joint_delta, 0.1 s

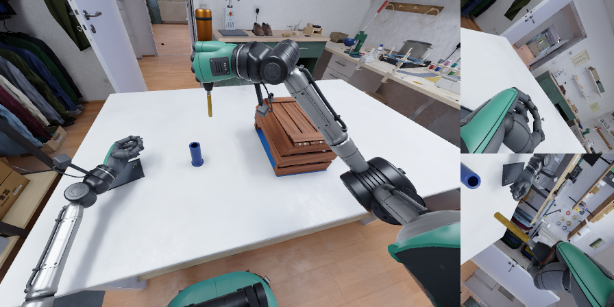R joints 57 36 -31 117 52 -50 -81, 614 -61 1101, 99 10 -12, -12 98 -15, 0, tips 34 64 102, 20 39 66, 6 37 66, -9 34 62, -22 32 59. L joints 14 19 -3 96 92 -27 27, 608 162 870, 39 -92 7, -92 -39 11, 0, tips 18 -39 106, 20 -51 108, 7 -45 64, -10 -42 58, -21 -41 52. Torso joints 198. Base. Head -14 37. Camera 162 -20 1243, 65 -19 -74, -23 -97 4

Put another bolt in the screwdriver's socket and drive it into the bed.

R531412449449403489537500t500500500i501508491m500509492r498510493l501508488 L556434519401658410287500t500496498i500503498r500500500l500500500 B500500500
